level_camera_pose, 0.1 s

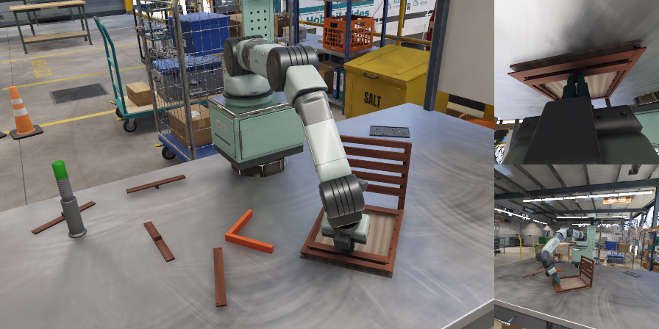R 201 617 801, 20 87 46, -92 0 40, 7. Camera 656, -3 44 90, 100 6 0
R550654450520587546408500540007

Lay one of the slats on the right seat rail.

R550654450520587546408500540018
